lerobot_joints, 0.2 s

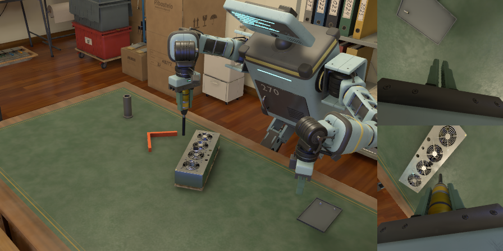R joints 141 14 -93 63 -74 98 -35, 609 -85 253, 1 3 -100, 100 -9 1, 32. L joints 112 55 -67 82 82 -103 -37, 574 407 131, 0 -1 -100, 88 47 -1, 7. Torso joints 329. Base. Camera 1552 898 918, -61 -63 -48, -72 69 2
{"right_j1.pos": 140.8, "right_j2.pos": 13.7, "right_j3.pos": -93.2, "right_j4.pos": 63.0, "right_j5.pos": -73.9, "right_j6.pos": 97.8, "right_j7.pos": -34.8, "right_grip.pos": 29, "left_j1.pos": 111.8, "left_j2.pos": 54.8, "left_j3.pos": -67.3, "left_j4.pos": 82.0, "left_j5.pos": 82.1, "left_j6.pos": -103.2, "left_j7.pos": -36.7, "left_grip.pos": 6, "t1.pos": 329.1, "forward.pos": 0.0, "left.pos": 0.0, "turn_left.pos": 0.0}

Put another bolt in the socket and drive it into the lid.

{"right_j1.pos": 140.9, "right_j2.pos": 13.7, "right_j3.pos": -93.1, "right_j4.pos": 63.0, "right_j5.pos": -73.8, "right_j6.pos": 97.9, "right_j7.pos": -34.8, "right_grip.pos": 0, "left_j1.pos": 109.9, "left_j2.pos": 57.2, "left_j3.pos": -67.2, "left_j4.pos": 85.6, "left_j5.pos": 83.8, "left_j6.pos": -103.4, "left_j7.pos": -47.1, "left_grip.pos": 8, "t1.pos": 329.1, "forward.pos": -0.1, "left.pos": -0.1, "turn_left.pos": 0.0}
